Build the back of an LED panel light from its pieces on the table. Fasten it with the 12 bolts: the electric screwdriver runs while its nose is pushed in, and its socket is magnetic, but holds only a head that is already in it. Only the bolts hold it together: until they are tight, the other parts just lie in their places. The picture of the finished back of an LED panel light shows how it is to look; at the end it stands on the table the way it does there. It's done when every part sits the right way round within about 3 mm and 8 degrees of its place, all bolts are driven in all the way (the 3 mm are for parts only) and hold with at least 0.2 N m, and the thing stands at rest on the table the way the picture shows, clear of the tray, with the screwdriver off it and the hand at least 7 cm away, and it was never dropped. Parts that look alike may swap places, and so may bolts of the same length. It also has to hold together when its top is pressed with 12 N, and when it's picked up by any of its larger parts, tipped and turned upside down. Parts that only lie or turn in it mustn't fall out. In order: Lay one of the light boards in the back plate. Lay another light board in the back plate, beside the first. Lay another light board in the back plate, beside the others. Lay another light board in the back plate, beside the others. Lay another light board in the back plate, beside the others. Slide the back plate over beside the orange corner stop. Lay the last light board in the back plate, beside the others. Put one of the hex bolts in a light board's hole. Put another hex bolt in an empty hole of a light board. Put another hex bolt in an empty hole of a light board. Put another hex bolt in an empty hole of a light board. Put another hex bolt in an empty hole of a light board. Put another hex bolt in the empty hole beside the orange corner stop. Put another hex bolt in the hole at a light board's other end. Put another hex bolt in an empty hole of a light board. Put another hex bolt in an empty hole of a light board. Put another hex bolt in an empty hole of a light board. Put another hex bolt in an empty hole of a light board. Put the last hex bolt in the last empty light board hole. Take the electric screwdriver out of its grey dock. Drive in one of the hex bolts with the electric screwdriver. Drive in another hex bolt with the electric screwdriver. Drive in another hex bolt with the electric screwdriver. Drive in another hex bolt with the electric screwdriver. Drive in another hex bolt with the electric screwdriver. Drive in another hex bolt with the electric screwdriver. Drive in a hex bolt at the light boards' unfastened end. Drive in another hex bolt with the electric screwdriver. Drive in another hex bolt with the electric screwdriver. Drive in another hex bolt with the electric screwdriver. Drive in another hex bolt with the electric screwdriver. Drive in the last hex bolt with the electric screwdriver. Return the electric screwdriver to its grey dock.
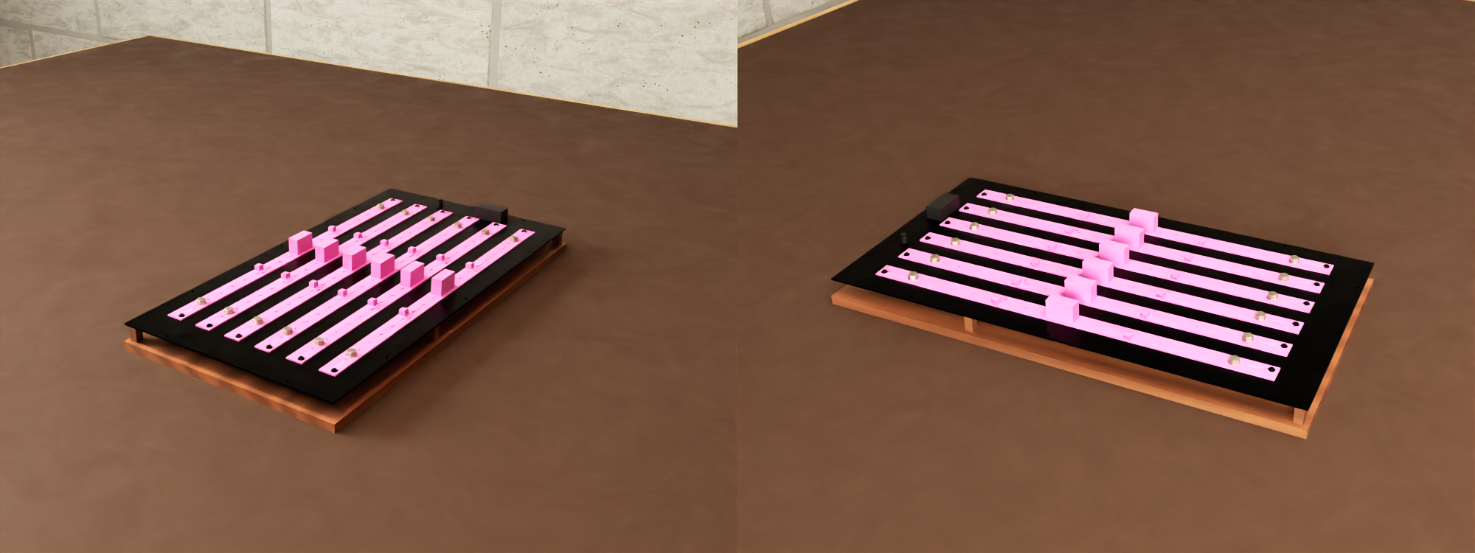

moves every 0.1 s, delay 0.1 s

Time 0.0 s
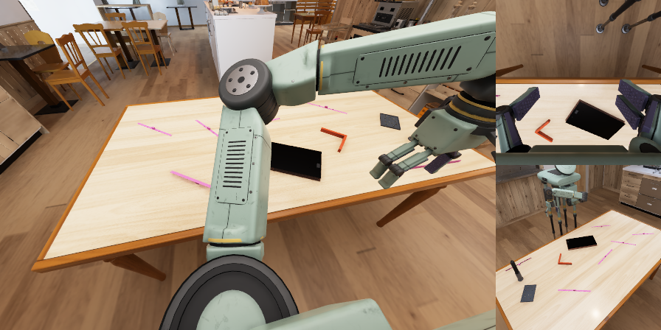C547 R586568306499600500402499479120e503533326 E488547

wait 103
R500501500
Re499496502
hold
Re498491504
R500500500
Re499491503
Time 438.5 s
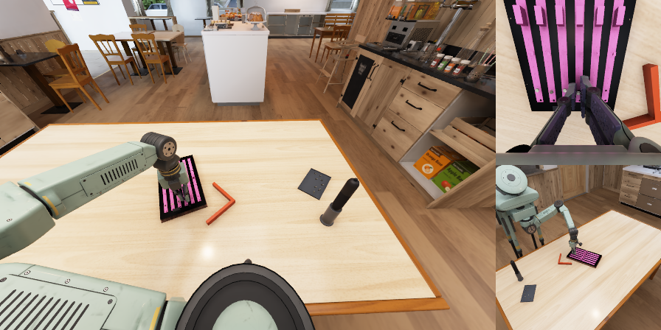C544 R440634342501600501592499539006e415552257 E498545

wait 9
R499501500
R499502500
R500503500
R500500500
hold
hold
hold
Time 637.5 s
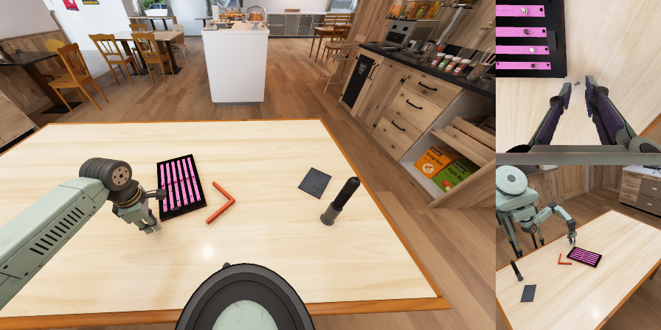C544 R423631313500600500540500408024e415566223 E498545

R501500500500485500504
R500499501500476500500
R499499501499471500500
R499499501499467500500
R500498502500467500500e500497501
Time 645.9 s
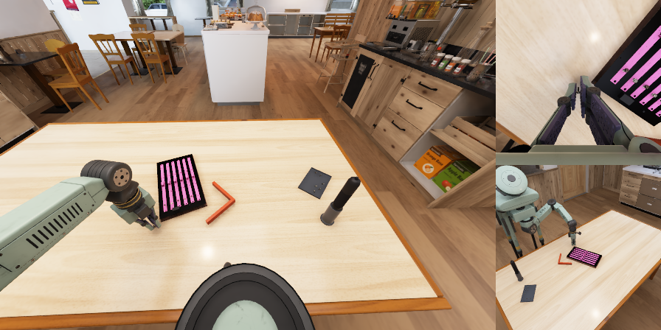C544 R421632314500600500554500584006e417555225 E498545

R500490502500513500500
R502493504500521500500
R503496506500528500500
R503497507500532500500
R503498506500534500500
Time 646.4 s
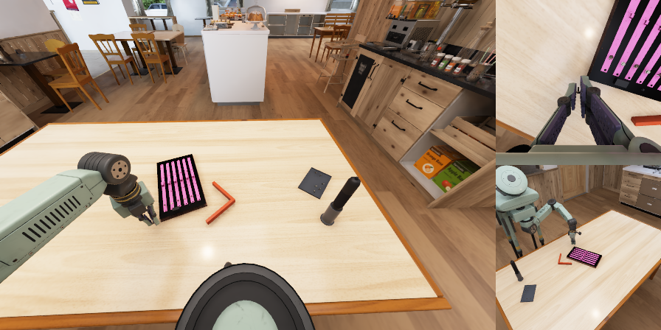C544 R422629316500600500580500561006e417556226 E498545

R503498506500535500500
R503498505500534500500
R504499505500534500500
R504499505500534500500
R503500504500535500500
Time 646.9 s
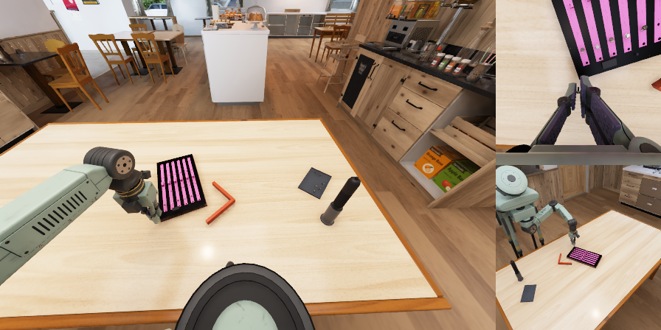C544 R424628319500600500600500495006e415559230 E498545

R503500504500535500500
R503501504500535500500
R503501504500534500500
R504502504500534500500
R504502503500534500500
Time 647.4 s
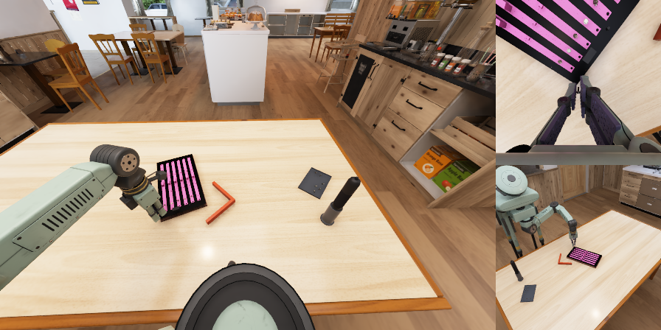C544 R426628321500600500577500436006e414563232 E498545

R503504503500530500500
R502506503500523500500
R502506502500514500500
R501506501500507500500
R500504501500502500500
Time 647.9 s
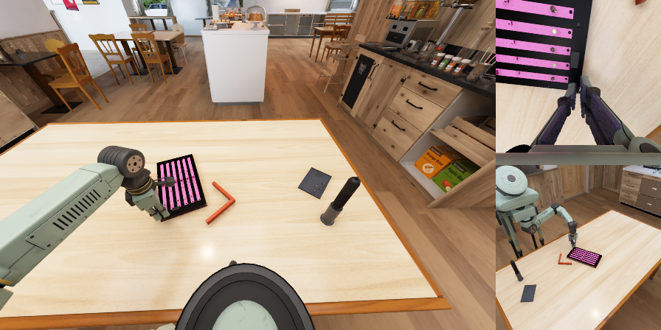C544 R427631322500600500548499412006e413566233 E498545

R500502500500501500500
hold
R500500500
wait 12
R500501500
R500502500
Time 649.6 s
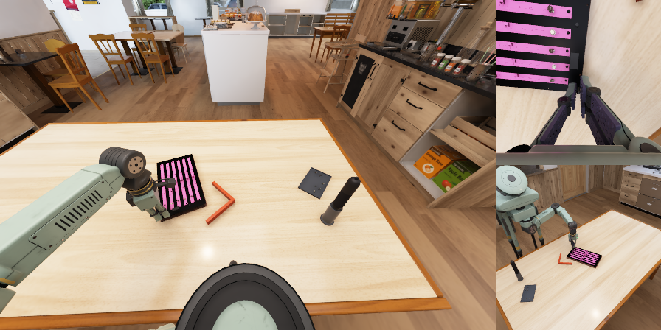C544 R427631322500600500547499412006e413566234 E498545

R500503500
hold
R500502499
hold
R499501500
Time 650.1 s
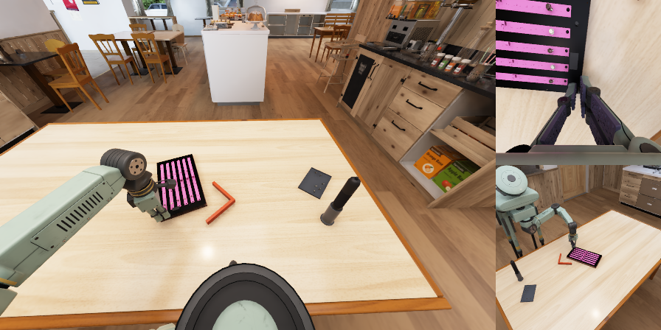C544 R427633322500600500547499412006e413567233 E498545

R500501500
hold
R501502499
hold
R500501500
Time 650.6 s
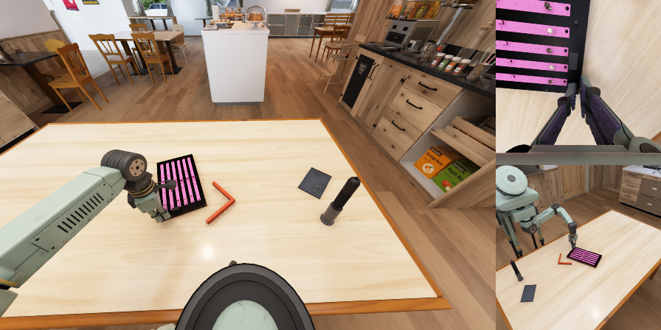C544 R427633322500600500547500412006e413567233 E498545

R500500500
hold
hold
hold
hold
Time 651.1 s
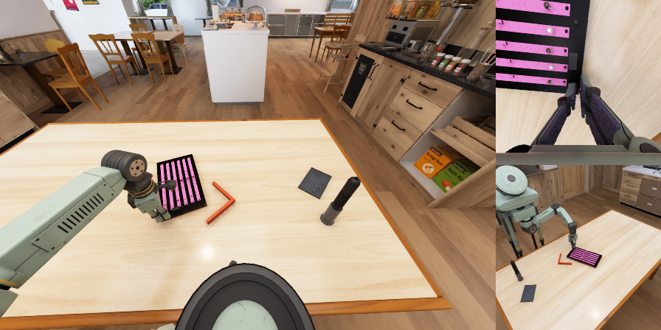C544 R427633322500600500547500412006e413567233 E498545

hold
hold
hold
R500500500500500500505
R500500500500500500504
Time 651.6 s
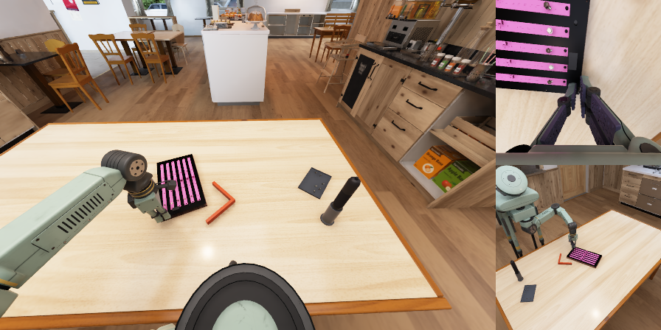C544 R427633322500600500547499412007e413567233 E498545

hold
hold
R500500501500500500505
R500500500500500499500
R499499500501500498500
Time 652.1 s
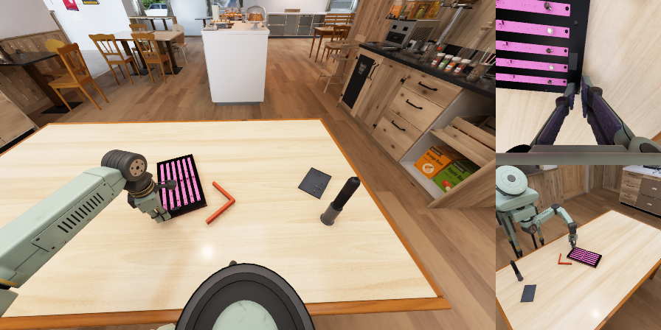C544 R427633322501600499547499412016e413567233 E498545

R498498500503500495500
R498497499506501490500
R497498498509502483500
R496499499511503478500
R496499499512503475500
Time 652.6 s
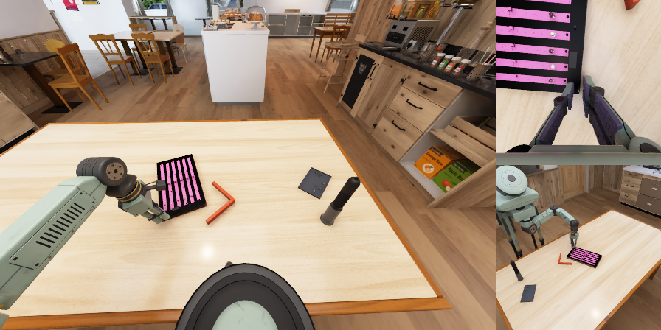C544 R425632322525596512545499411015e414578224 E498545

R497500499512503475500
R496500499512503475500
R497501498512503474500
R497502498512502473500
R497502498511501475500
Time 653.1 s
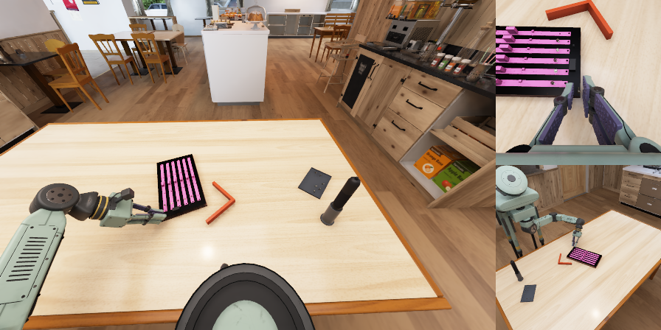C544 R424632321567569528540500408015e418599220 E498545

R497502499511501475500
R497503499510501476500
R498503500508500481500
R500502500506500487500
R501501500503500493500
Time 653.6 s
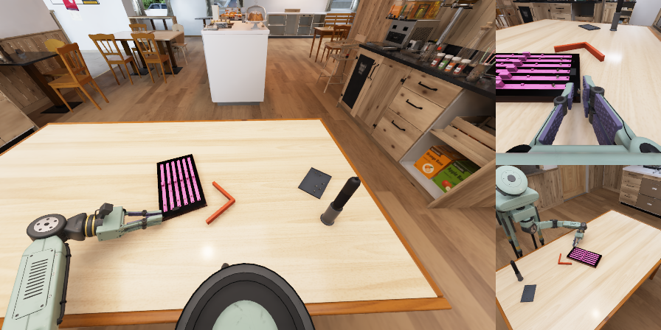C544 R423633320587533537539500408015e422615224 E498545

R500501500501500497500
hold
hold
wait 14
R500500500500500500496
hold
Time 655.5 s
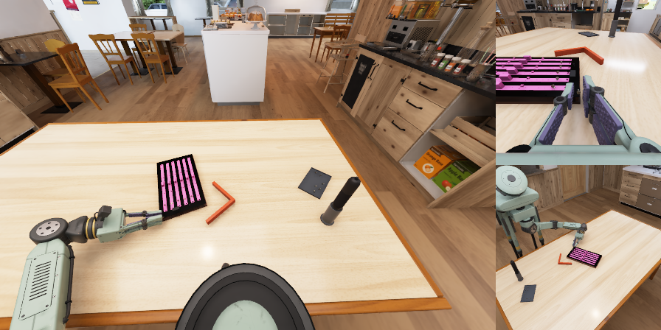C544 R423633320588531537539500408013e422616224 E498545

R501501501
R501501501500499500500
R501502501
hold
R500501500
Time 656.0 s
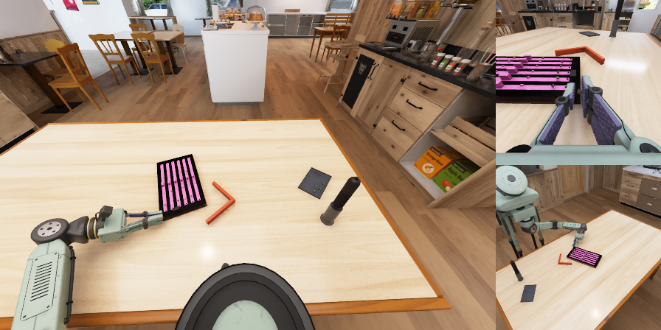C544 R423634321587531538540500408011e423617224 E498545

R500501500500500500496
hold
hold
hold
hold
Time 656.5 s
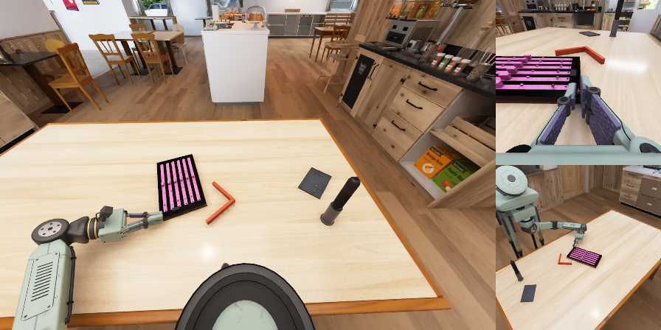C544 R423634321587531538540500408006e423617224 E498545

R500500500500500500497
hold
hold
hold
hold
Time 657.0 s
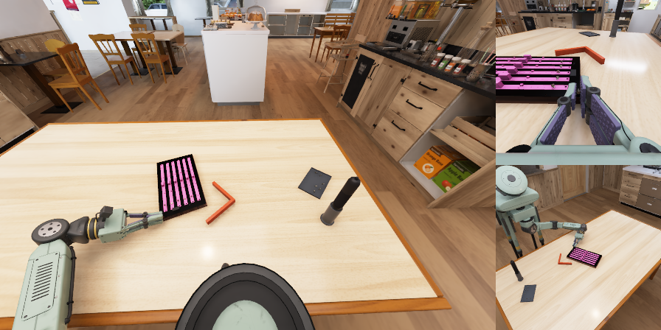C544 R423634320587531538540500408006e423617224 E498545

hold
hold
hold
hold
hold
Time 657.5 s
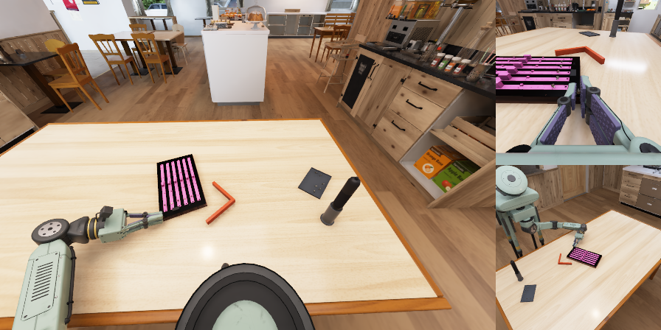C544 R423634320587531538539500408006e423617224 E498545

hold
hold
R500498500499500502500
R501495500497500506500
R501491500495500512500
R502489500492500518500
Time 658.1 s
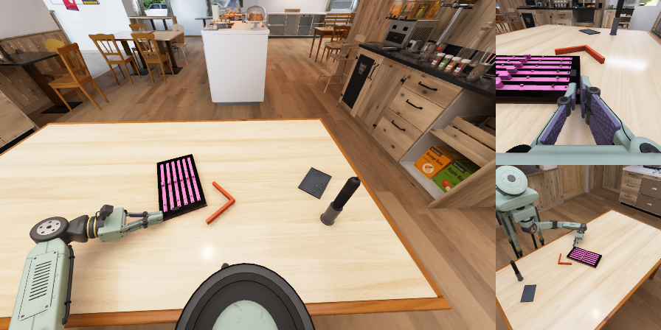C544 R423633321585537537540500408006e421613223 E498545

R505487500490499522500
R508486502489496524500
R512488506489488522500
R516490510489481519500
R518493513489475515500
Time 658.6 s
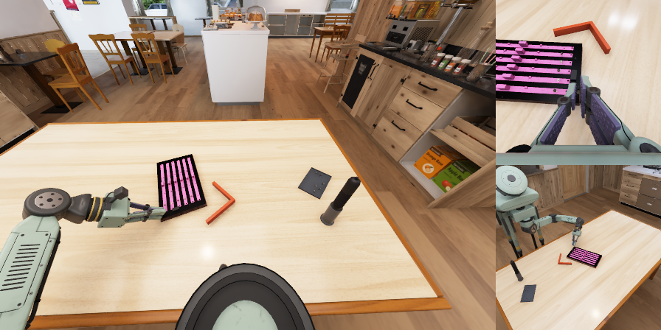C544 R428626322558574534551500414006e418593216 E498545

R519496515490471512500
R520498517490469510500
R521499518489468509500
R521500519487469507500
R520501519486469505500
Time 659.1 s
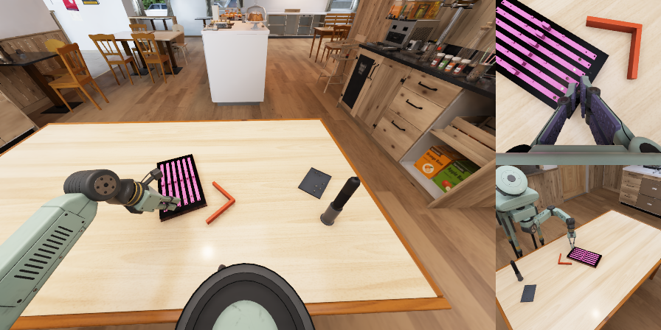C544 R438625331520591537588500453006e416568221 E498545

R519502519486469504500
R518504519486469503500
R516505519486469501500
R514505518486469499500e501494558
R512506516487472498500
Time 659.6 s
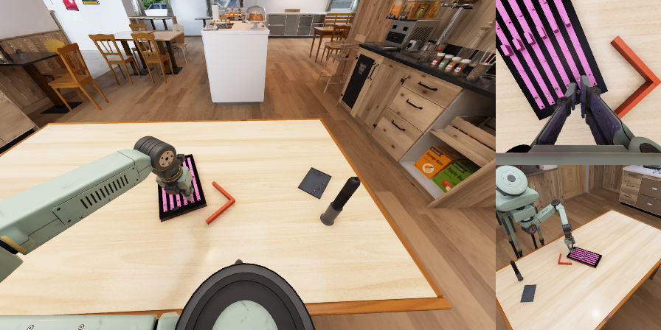C544 R448627341499599516600500508006e415551252 E498545

R510507512489477497500
R506505507493485498500
R505504505496491499500
hold
R501501501500499500500
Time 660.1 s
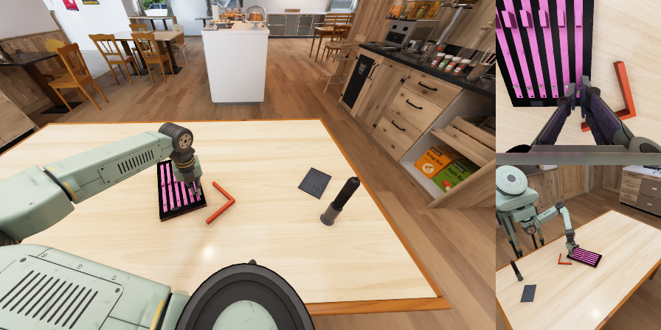C544 R452630346499600501592500539006e417551265 E498545

hold
hold
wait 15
R499502501
R499504501501500500500
R499504501
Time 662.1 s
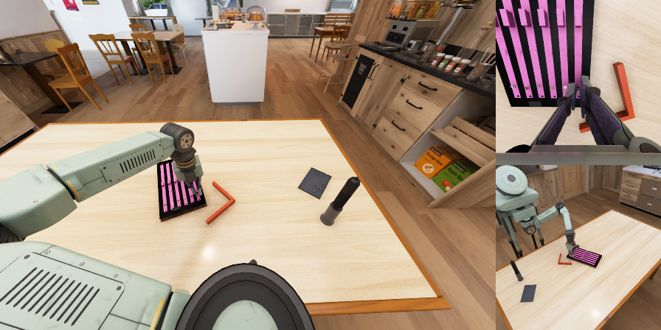C544 R452630347499600501592500539006e416552265 E498545

R499502500
R499502500
R500502499
hold
hold
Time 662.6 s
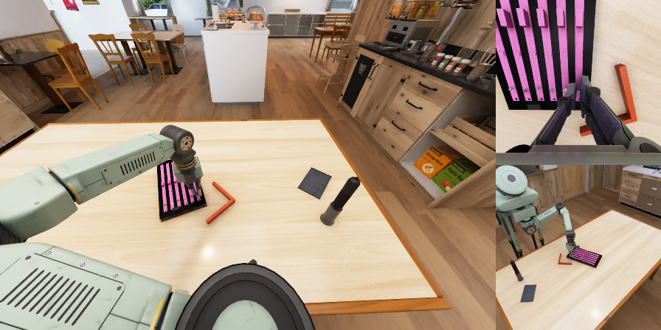C544 R452631347499600502592500539006e416552265 E498545

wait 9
R500500500500500501500
R500500500499500502500
hold
hold
R500500500
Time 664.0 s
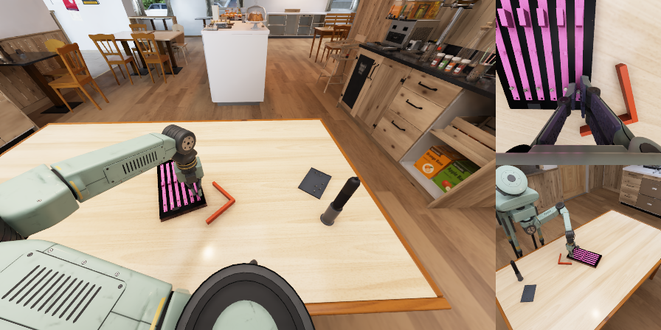C544 R452631347498600501592502539006e417552266 E498545

hold
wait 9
R501499500499500501500
R501500500
R500501500499500500500
R500502500
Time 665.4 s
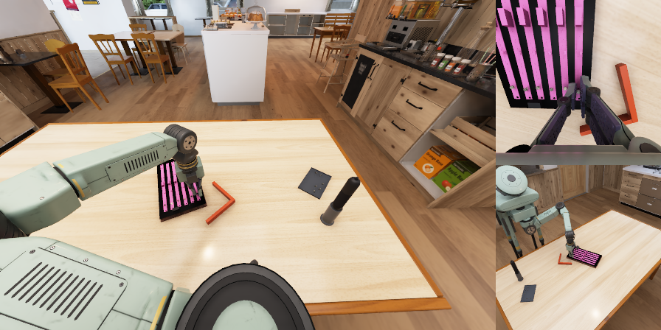C544 R452632347497600500592503539006e417551267 E498545

R500502500
R500502500
R500503500
hold
R501502500
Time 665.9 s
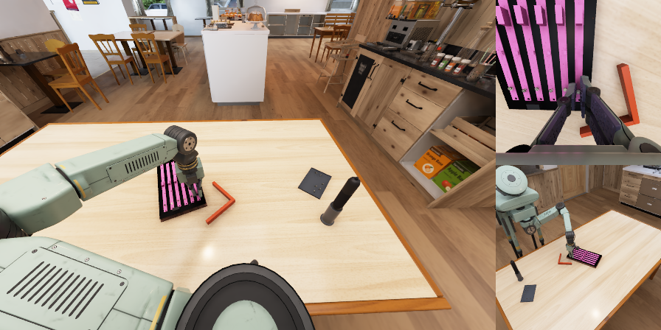C544 R452633347497600500592503539006e417552267 E498545

R500502500
R500502501
R500502501
R501503500
R500500500
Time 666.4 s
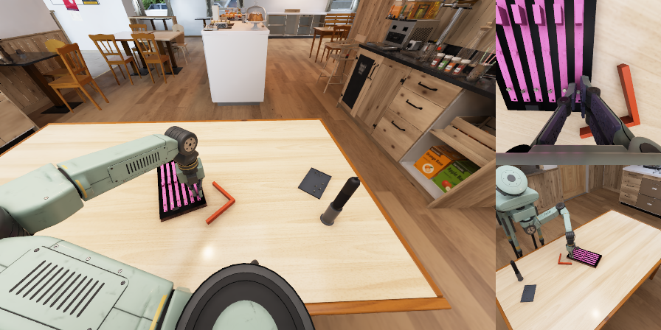C544 R452633347497600500592503539006e417552268 E498545

hold
hold
hold
hold
hold
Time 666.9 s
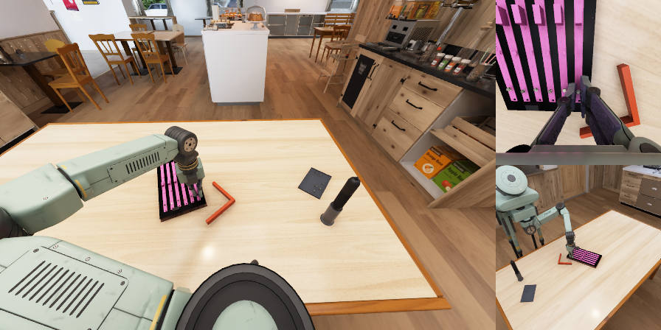C544 R452633347497600500592503539006e417552267 E498545

hold
hold
R500500500500500500503
hold
hold
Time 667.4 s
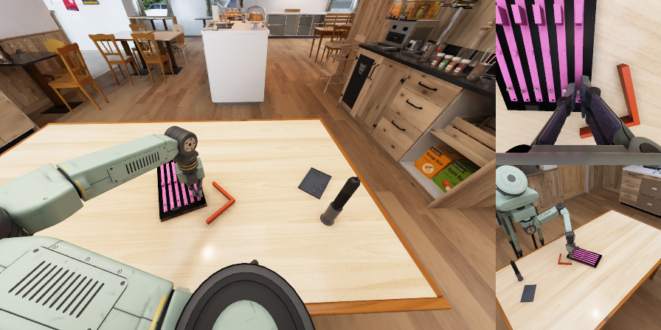C544 R452633347497600500592503539008e417552267 E498545

hold
hold
hold
R500499501500500500503
hold
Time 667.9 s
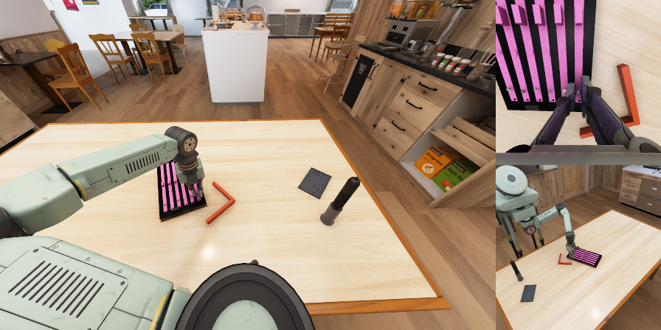C544 R452633347497600500592503539008e417552267 E498545

hold
hold
hold
hold
hold
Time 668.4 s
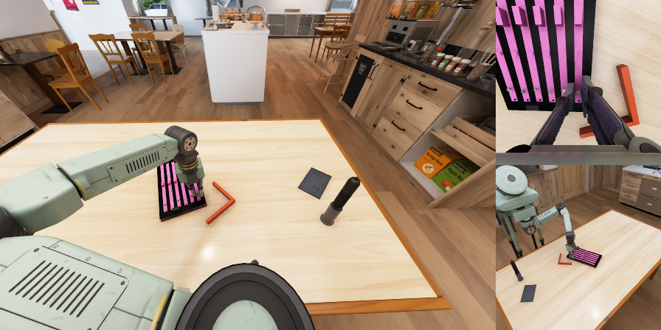C544 R452633347497600500592503539011e417552267 E498545

hold
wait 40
R501498500
R503495500500501500507
R511491502500505500500
R520489505500510500500
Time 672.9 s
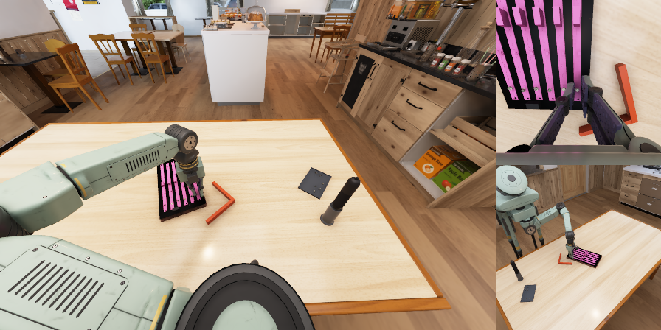C544 R454631347497600500593503536017e417551268 E498545

R530489507500515500500
R540488509500520500500
R546488510500523500500
R546489511500523500500
R544492511500522499500
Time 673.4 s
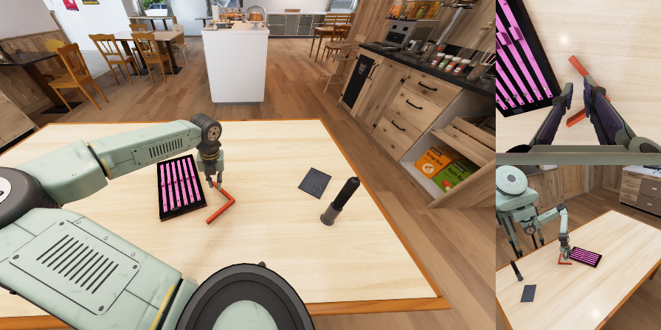C544 R475625352497600501600503501018e422549281 E498545

R544493510500523499500
R544493511500524499500
R544493512500523500500
R547495512500523500500
R547496511500523499500
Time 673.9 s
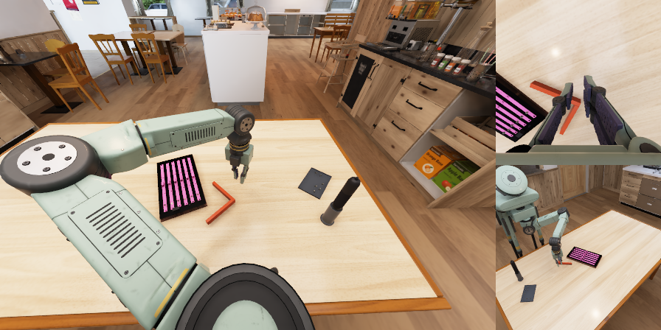C544 R499621358498600501591502458018e432550300 E498545

R546498511500523499500
R547500512500524499500
R546503512500524500500
R544505512500523500500
R545506511500523499500
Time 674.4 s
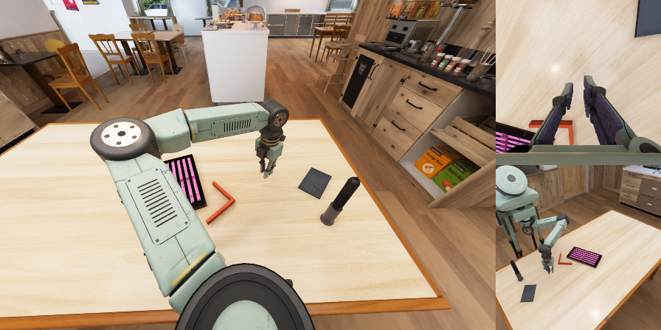C544 R524621364499600501564501423018e448553317 E498545

R546507510500523499500
R547508510500523499500
R547508511500523500500
R545509512500522500500
R545510512501522499500
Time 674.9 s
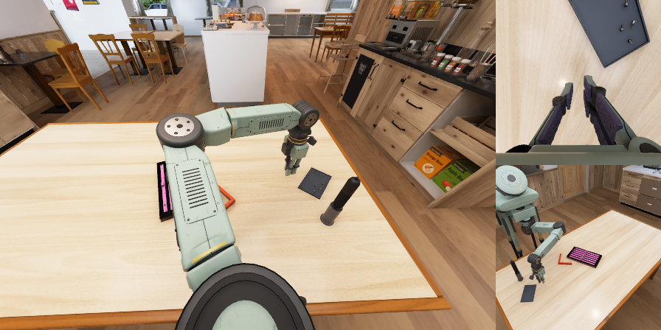C544 R549626370499600500526500403018e469559331 E498545

R545512513501523499500
R544514514500523499500
R541513513500522500500
R538510512501520500500
R529506509501515499500
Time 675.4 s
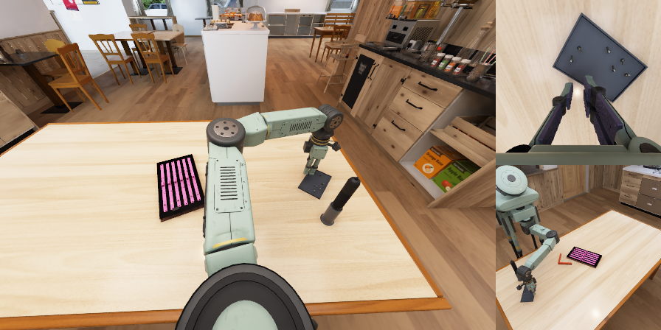C544 R572632377499600499485499401018e492566337 E498545

R519505505501509499500
R509503503501505499500
R503501501
hold
hold
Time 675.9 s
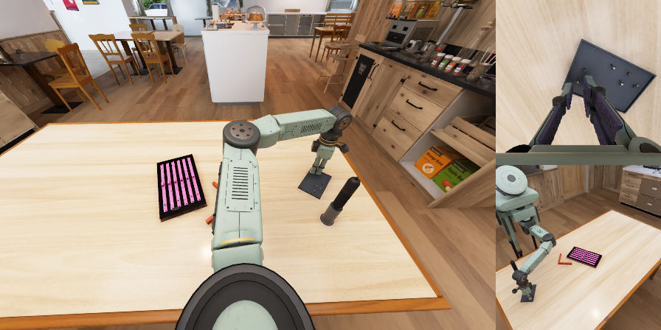C544 R577634379500600500476500403018e497567338 E498545

hold
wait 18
R500500500500500500492
R500501501499498500500
R501503501498496498500
R501505501499496498500
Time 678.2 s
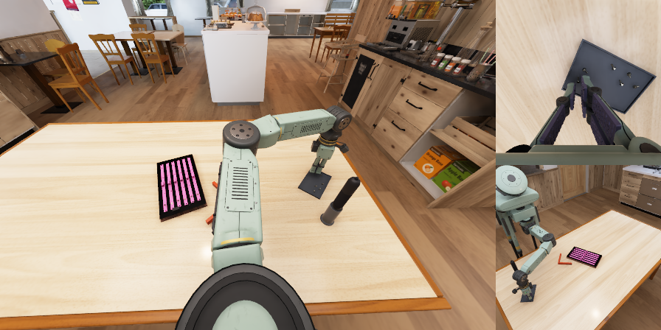C544 R578634379502600498478499402010e497568338 E498545

R500506500
R500505500
R500504500
R500503500
R500502500
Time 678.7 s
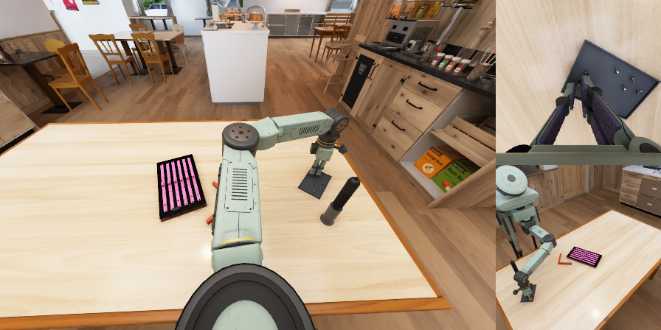C544 R578636379502600498480499402010e496569338 E498545

R499501500
hold
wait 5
R500500500500500500497
hold
hold
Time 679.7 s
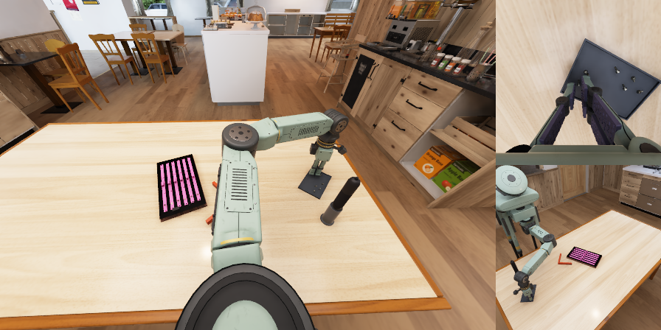C544 R577637379502600499480499402008e496570338 E498545

R500500500500500500497
hold
hold
hold
hold
